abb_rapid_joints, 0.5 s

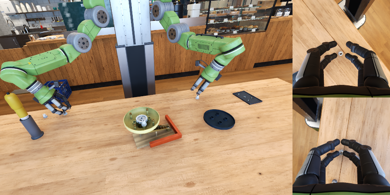R joints 50 -1 42 45 140 141 68, 341 -413 38, -8 46 -88, 98 18 0, 1, tips 19 -10 145, 18 7 144, -18 11 145, -18 -13 145. L joints 27 -14 52 52 76 -153 0, 355 287 59, -31 -35 -88, -76 64 1, 22, tips 18 19 147, 18 -19 146, -18 -19 146, -18 19 147. Torso joints 770. Base. Camera 971 -53 437, -84 8 -53, 14 99 -7
T_ROB_R: MoveAbsJ [49.6,-1.4,41.7,44.9,140.0,140.5,67.8], vmax, fine, tool0;
T_ROB_R: g_MoveTo 1.3;
T_ROB_R: Set_thumb [18.5,-10.1,144.7];
T_ROB_R: Set_index [18.4,7.3,143.9];
T_ROB_R: Set_middle [-18.4,11.1,145.1];
T_ROB_R: Set_ring [-18.4,-12.9,145.3];
T_ROB_L: MoveAbsJ [27.1,-14.1,51.5,51.8,76.2,-153.3,0.2], vmax, fine, tool0;
T_ROB_L: g_MoveTo 22.3;
T_ROB_L: Set_thumb [18.4,19.3,146.6];
T_ROB_L: Set_index [18.4,-18.9,146.5];
T_ROB_L: Set_middle [-18.4,-18.7,146.3];
T_ROB_L: Set_ring [-18.4,19.3,146.8];
Set_torso [770.1];
Set_base [0.0,0.0,0.0];

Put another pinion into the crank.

T_ROB_R: MoveAbsJ [47.4,-6.3,49.2,45.8,135.1,147.4,63.7], vmax, fine, tool0;
T_ROB_R: g_MoveTo 1.0;
T_ROB_R: Set_thumb [18.5,-10.3,144.7];
T_ROB_R: Set_index [18.4,7.8,143.7];
T_ROB_R: Set_middle [-18.4,7.0,143.5];
T_ROB_R: Set_ring [-18.4,-8.0,143.4];
T_ROB_L: MoveAbsJ [27.1,-14.0,51.5,51.7,76.2,-153.3,0.1], vmax, fine, tool0;
T_ROB_L: g_MoveTo 22.1;
T_ROB_L: Set_index [18.4,-19.0,146.4];
T_ROB_L: Set_middle [-18.4,-18.9,146.2];
T_ROB_L: Set_ring [-18.4,18.6,146.7];
Set_base [0.0,-0.1,0.0];
